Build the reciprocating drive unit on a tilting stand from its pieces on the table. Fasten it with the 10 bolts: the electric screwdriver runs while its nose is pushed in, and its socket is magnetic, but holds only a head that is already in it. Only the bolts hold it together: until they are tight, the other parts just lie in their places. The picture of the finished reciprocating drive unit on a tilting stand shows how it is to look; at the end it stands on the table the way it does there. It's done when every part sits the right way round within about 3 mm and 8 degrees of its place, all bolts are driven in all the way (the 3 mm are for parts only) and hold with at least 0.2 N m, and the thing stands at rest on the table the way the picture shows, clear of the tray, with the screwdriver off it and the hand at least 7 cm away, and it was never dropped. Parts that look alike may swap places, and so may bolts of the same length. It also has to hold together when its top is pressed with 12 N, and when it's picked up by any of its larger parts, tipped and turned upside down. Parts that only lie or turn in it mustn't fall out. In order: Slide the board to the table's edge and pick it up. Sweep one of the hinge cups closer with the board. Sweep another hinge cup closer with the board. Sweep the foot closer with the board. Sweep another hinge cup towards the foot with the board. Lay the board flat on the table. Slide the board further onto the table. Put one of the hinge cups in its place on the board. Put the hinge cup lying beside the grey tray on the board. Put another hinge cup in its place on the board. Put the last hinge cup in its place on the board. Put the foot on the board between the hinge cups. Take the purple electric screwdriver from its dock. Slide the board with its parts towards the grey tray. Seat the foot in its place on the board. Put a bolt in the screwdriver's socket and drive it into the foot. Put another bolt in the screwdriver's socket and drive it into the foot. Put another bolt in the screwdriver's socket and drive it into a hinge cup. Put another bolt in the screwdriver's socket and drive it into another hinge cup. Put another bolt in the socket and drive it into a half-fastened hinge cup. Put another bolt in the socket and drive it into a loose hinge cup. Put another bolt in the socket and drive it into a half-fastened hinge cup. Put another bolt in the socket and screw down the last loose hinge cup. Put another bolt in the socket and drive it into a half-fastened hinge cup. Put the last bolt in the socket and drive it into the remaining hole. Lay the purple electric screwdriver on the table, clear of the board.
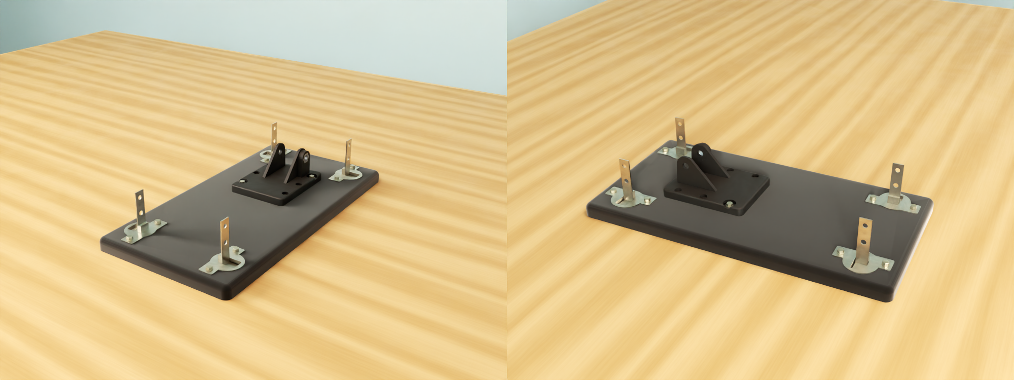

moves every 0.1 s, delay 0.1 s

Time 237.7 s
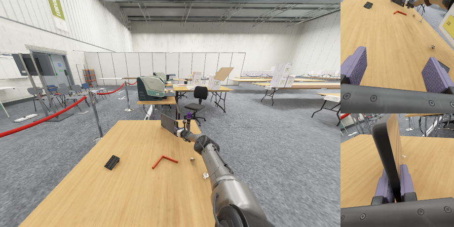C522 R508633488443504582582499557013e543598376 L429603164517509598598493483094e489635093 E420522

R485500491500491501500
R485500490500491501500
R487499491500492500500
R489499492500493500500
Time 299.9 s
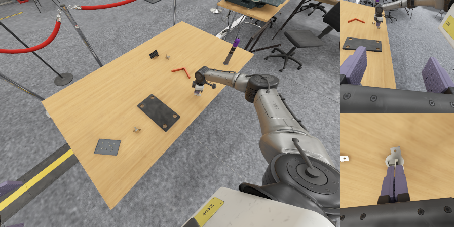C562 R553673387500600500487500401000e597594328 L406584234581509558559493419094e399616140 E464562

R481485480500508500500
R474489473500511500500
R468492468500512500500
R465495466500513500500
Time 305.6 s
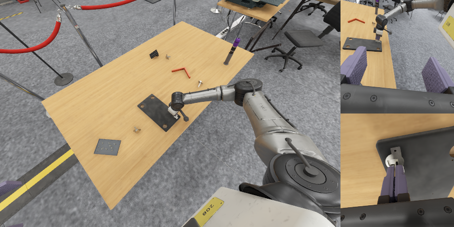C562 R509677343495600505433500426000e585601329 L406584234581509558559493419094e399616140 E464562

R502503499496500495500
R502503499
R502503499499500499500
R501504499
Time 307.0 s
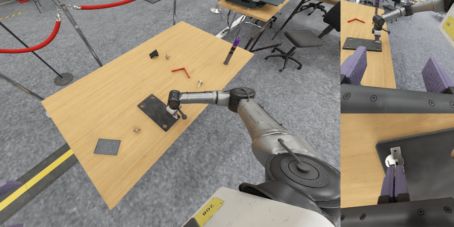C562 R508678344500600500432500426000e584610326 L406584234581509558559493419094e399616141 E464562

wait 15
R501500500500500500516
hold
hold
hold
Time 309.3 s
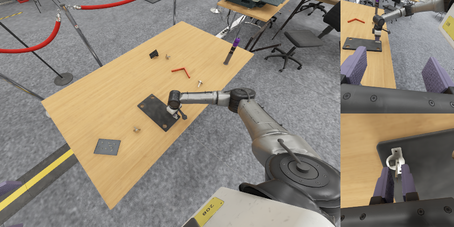C562 R508678344500600500432500426016e585610325 L406584234581509558559493419094e399616141 E464562

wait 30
L500500500500500500466
R500499500 L502503503500500502500
R500497500 L504507507501501505500
R500491501 L508514514503502511500
R500485501500500500540 L511521521504503516500
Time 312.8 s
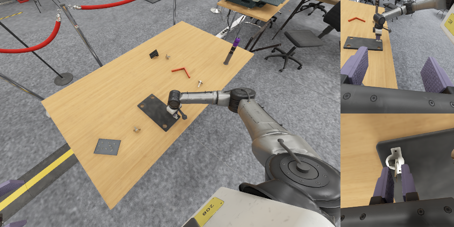C562 R508678343500600500432500426016e585610325 L407585235581512557558495419085e399616142 E464562

R501478500500502500540 L515527527504504521500
R503472500500505500540 L518532531504505524500
R508468503500512500540 L519534532505506525500
R512466505500519500540 L519534533505507525500
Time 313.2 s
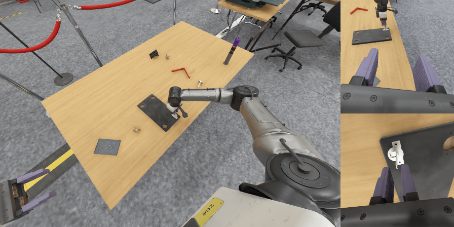C562 R509667344500600500428500430019e588605327 L415599248577535553549520415060e396619154 E464562

R517464505500525500537 L519534533504508525500
R519463506500530500500 L518533533503509524500
R519466507500530500500 L518532533503511524500
R517471507500527500500 L517532533502512524500
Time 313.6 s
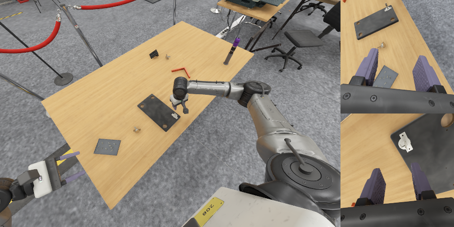C562 R516653346500600500409500458050e595600327 L422612260568556548530538413060e395621165 E464562

R513479505500520500500 L517533533501513523500
R508487502500513500500 L516533532501514522500
R504493500500507500500 L517532531501515522500
L517531531500515521500
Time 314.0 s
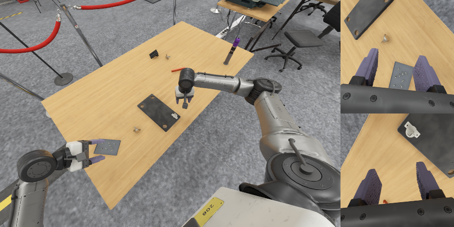C562 R522643347500600501401500489060e600596326 L430628276552578536493545411060e397623188 E464562

L517531531498516521500
L517531532497516520500
L516532532497517519500
L516533531496518518500
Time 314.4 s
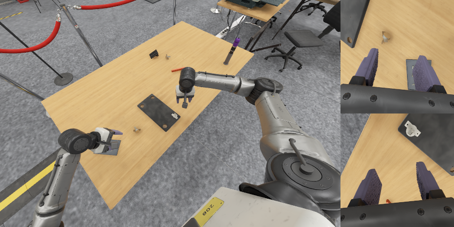C562 R522643348500600500400500490060e600596326 L438642290533592523459536416060e402623207 E464562

L517532531494519518500
L518530532494519517500
L516527529494517515500
L513523524494515513500
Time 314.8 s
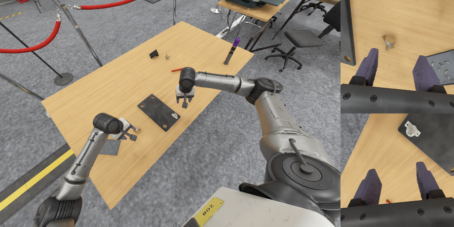C562 R522643348500600501400500490060e600596326 L445656304512599508430514430060e412620227 E464562

L509517517495511509500
L505510511497507506500
L502505505
L500501502500501501500
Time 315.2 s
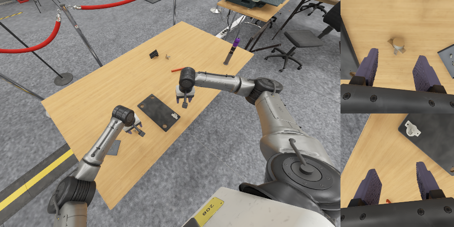C562 R522643348500600501400500490060e600596326 L448662310501600501420501441060e418618234 E464562

L500500500
hold
hold
hold
hold
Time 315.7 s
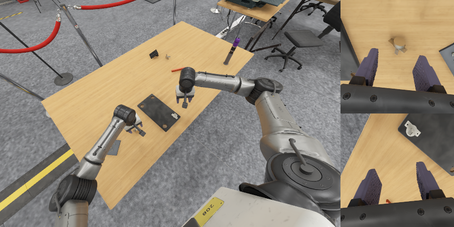C562 R522643347500600500400500490060e600596326 L449662311500600501419500441060e419617235 E464562

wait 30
L500502500498500499484
L500508500495500497500
L499514500491499493500
L497521499487499490500
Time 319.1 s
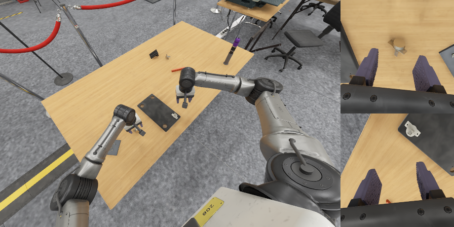C562 R522643347500600500400500490060e600596326 L449664311502600497419500441056e420618236 E464562

L496523498485499489500
L497519498487499491500
L498512499492500494500
L499505500496500497500
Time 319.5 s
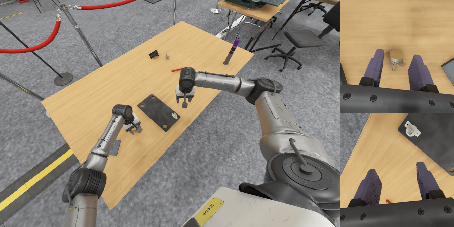C562 R522643348500600501400500490060e600596326 L447672310517596478420500440044e427618241 E464562

hold
hold
hold
hold
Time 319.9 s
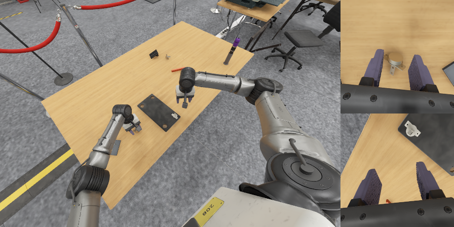C562 R522643347500600500400500490060e600596326 L447674310519595474420500440044e429617243 E464562

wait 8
L500503500
L501507500
L502511499
L502514498
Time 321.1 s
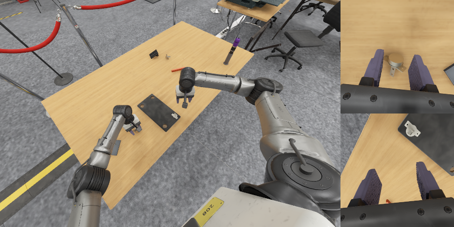C562 R522643348500600500400500490060e600596326 L447676310519595474420500440044e430618243 E464562

L502515497
L503513497501500500500
L502509497
L500506498
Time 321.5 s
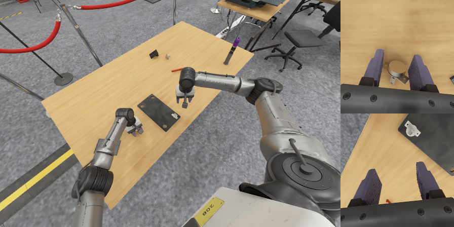C562 R522643348500600500400500490060e600596326 L448681309519595475420501440044e431620242 E464562

hold
L499504497
hold
hold
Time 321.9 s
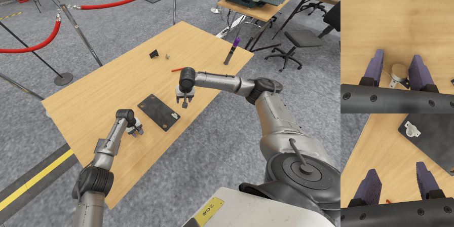C562 R522643347500600500400500490060e600596326 L448683309519595475420500440044e431621242 E464562

hold
L500500500500500500460
L500500500500500500460
L500500500500500500460
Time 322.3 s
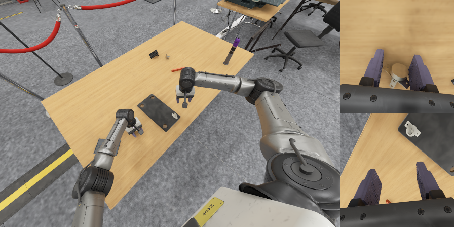C562 R522643347500600500400500490060e600596326 L448683309519595475420500440044e431621242 E464562

hold
L500500500500500500490
L500500500500500500490
L500500500500500500490
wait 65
L500500500500500500515
L500500500500500500508
hold
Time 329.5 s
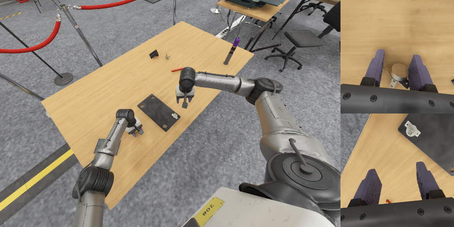C562 R522643347500600500400500490060e600596326 L448683309519595475420500440042e431621242 E464562

hold
hold
hold
hold
